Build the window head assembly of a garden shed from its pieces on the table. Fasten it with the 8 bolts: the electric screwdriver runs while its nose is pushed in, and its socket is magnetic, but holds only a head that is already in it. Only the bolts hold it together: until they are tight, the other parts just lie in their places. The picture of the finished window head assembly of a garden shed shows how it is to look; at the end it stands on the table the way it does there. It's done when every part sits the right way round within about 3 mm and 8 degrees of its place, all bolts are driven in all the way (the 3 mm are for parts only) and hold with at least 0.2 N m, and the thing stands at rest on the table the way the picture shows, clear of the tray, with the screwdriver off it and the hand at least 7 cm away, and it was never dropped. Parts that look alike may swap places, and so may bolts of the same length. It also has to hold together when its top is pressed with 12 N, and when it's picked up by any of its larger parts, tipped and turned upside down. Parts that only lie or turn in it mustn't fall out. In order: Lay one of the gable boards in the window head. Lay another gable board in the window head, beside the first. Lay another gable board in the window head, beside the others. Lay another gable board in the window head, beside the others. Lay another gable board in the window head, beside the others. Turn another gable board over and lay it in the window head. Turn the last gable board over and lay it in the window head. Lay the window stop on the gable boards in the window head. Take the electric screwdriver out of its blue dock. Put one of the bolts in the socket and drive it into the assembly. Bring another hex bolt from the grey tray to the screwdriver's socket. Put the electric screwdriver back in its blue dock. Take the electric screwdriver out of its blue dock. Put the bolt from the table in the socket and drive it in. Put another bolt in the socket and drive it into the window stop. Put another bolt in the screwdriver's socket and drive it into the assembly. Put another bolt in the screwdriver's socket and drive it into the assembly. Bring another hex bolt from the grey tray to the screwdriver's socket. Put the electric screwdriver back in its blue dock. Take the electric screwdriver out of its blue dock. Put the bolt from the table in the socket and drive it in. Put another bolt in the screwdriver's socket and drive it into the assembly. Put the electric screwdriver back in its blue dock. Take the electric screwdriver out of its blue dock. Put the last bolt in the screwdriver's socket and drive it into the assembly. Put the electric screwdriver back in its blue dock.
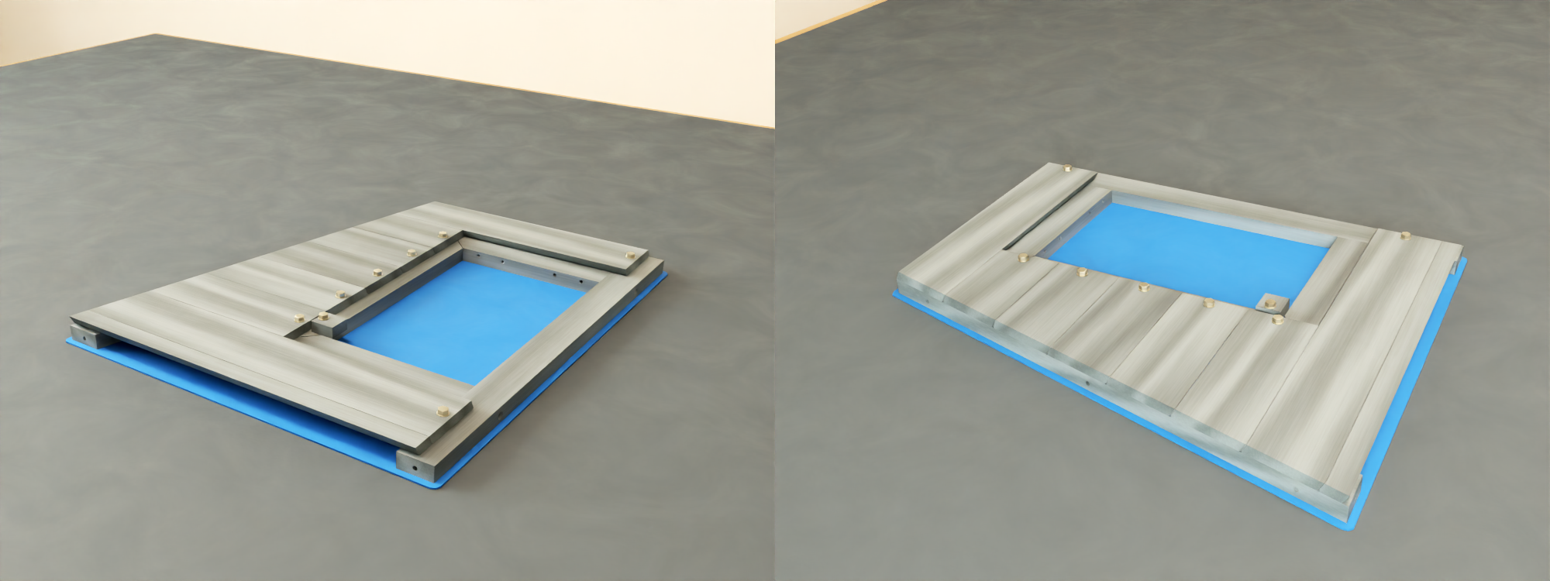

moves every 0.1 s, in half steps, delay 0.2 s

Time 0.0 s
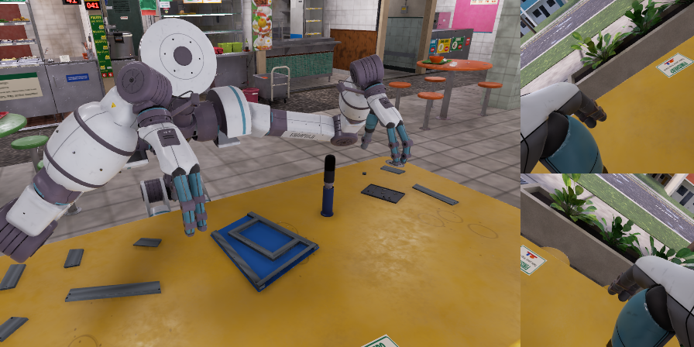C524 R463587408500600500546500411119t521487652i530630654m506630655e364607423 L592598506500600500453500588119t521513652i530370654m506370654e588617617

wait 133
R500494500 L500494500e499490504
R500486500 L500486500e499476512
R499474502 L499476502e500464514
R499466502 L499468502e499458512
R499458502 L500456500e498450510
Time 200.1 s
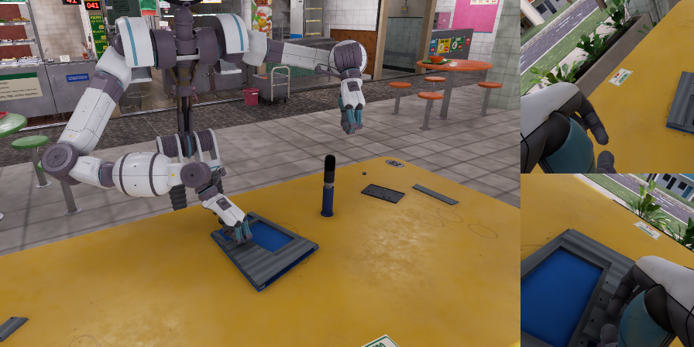C524 R479667493510599508570499429000t526548627i529567627m509554587e340609524 L571590530501600501490499600002t524458634i526425636m509446592e590555667

Rt498488506i498508507
Rt498494505i498508505
R500502500t499501501i499501501
R500504500i500501500
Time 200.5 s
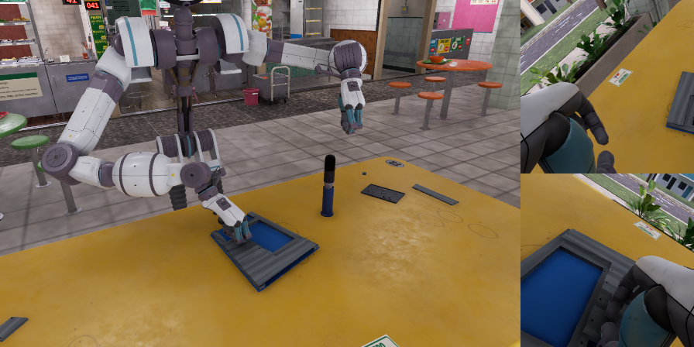C524 R479667493510599508570499429005t524539633i527574635m509554592e340609524 L572590530501600501490499600002t524458634i526425636m509446592e590555667

R500504500t500502500
hold
hold
hold
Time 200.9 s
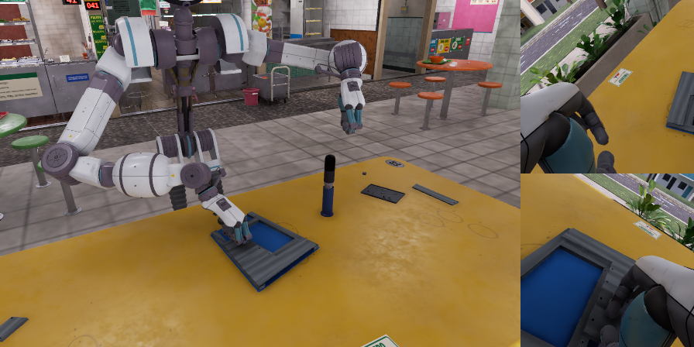C524 R479668493510599508570499429003t524541633i527575635m509554593e340610524 L571590530501600501490499600002t524458634i526425636m509446592e590555667

hold
R500502500
R501506498
R503512499
R502514501
hold
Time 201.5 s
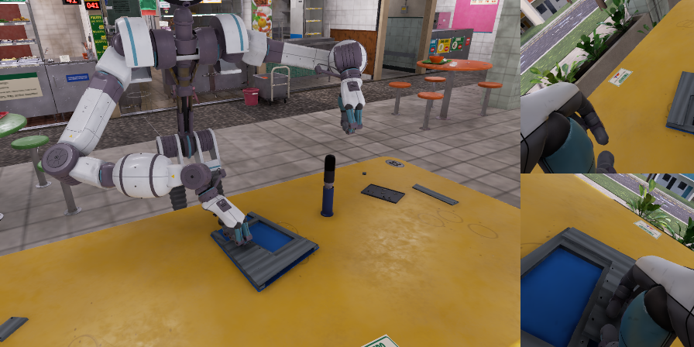C524 R479669493510599508570499429002t524542633i527575635m509554593e341610524 L571590530501600501490499600002t524458634i526425636m509446592e590555667

hold
R499510502t501501500i500498500m500500499
R497508501t500503499i500496499m500500496
R496506498t501504499
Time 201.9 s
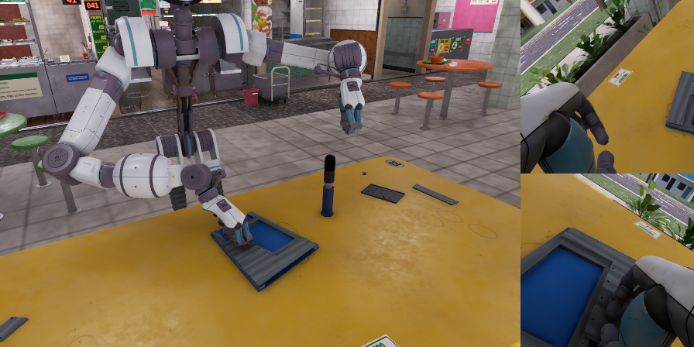C524 R479669493510599508570498429001t524543632i527575634m509554592e340610524 L571590530501600501490499600002t524458634i526425636m509446592e590555667

R501506498m500500496
R505504498m500500496
R503504504t500499501i500501501m500500496
R501504507m500500496
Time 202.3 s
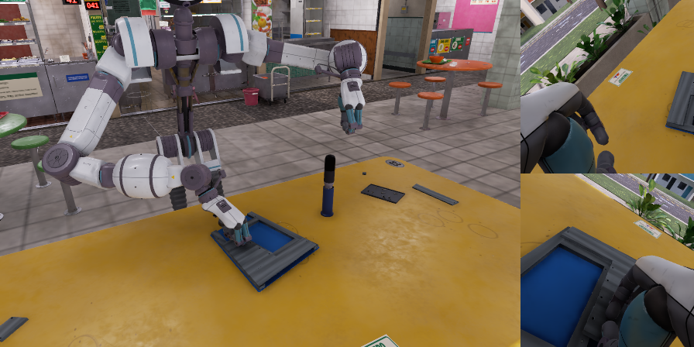C524 R479669493510599508570499429000t525546631i527570633m509554586e341610524 L571590530501600501490499600002t524458634i526425636m509446592e590555667

R498506504t500497502i500502502m500501497
R498506499m500501500
Ri499503502m500500503
Rt499497502m500500504
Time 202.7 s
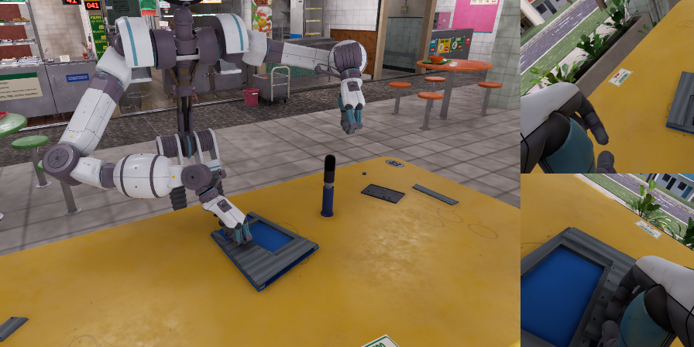C524 R479669493510599508570499429000t525546631i528571633m509555583e341610524 L571590530501600501490499600002t524458634i526425636m509446592e590555667

Rm500499504
hold
Rm500500502e513566566
Rt500497501m500500502
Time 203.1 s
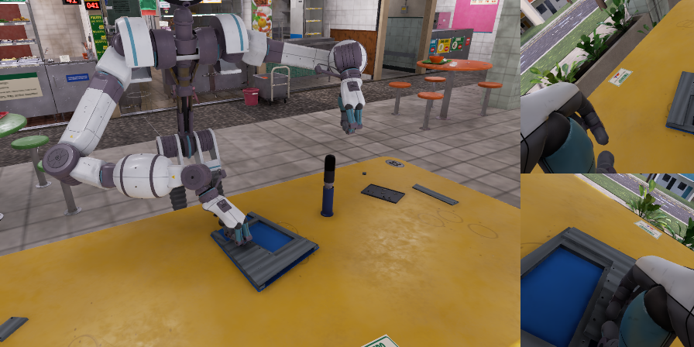C524 R479669493510599508570498429000t525546632i527572634m509554588e341610524 L571590530501600501490499600002t524458634i526425636m509446592e590555667

R498502504t500497501i500502501m499500504
R500490496
R498478486t500497502
R492466470t500499500
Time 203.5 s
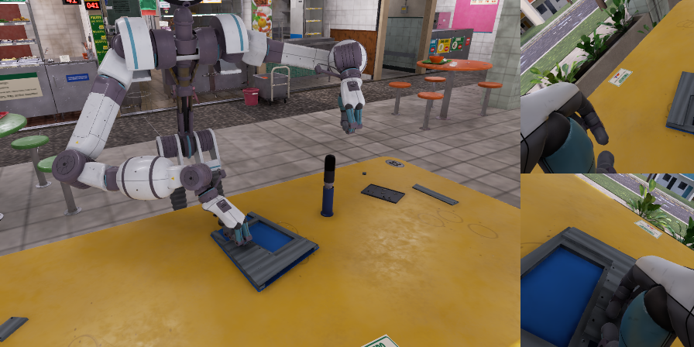C524 R479668493510599508570499429002t524542633i527575636m508554592e342618532 L572590530501600501490500600002t524458634i526425636m509446592e590555667

R488462455
R486464449
R488474459
R492484474
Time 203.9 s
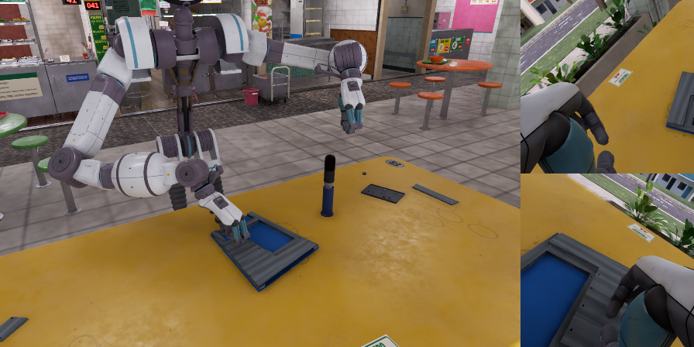C524 R477661484510599508570499429003t524541633i527575636m508554592e341614528 L571590530501600501490500600002t524458634i526425636m509446592e590555667

R496492489
hold
R500500500
hold
